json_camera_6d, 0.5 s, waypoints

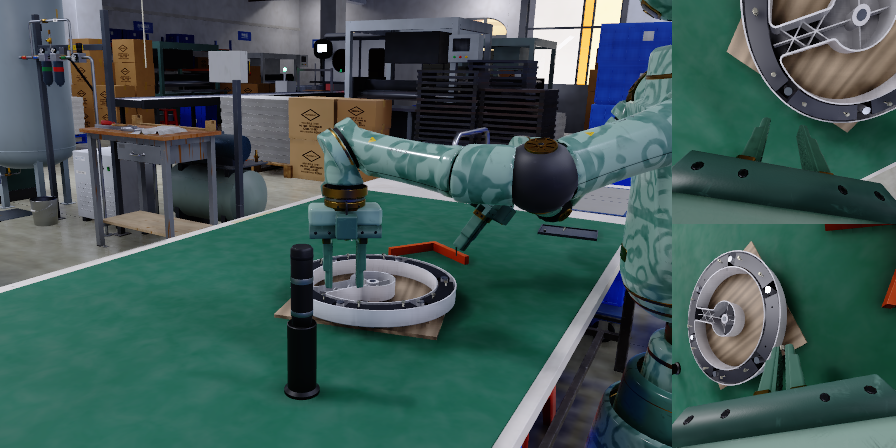R 251 38 1176, -56 80 20, 51 14 85, 6. L 13 88 941, -1 97 24, 100 -1 6, 38. Base. Camera 417, 1 -97 -25
{"right": {"position": [0.251, 0.038, 1.176], "rotation": [-0.652, -0.578, 0.491, 0.510, 0.144, 0.848], "gripper": 0.006}, "left": {"position": [0.013, 0.088, 0.941], "rotation": [-0.062, -0.240, 0.969, 0.998, -0.009, 0.062], "gripper": 0.038}, "base": [0.000, 0.000, 0.000]}

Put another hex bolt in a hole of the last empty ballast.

{"right": {"position": [0.223, 0.041, 1.145], "rotation": [-0.719, -0.675, 0.164, 0.340, -0.136, 0.930], "gripper": 0.000}, "left": {"position": [0.013, 0.088, 0.941], "rotation": [-0.062, -0.240, 0.969, 0.998, -0.010, 0.062], "gripper": 0.038}, "base": [0.000, 0.000, 0.000]}
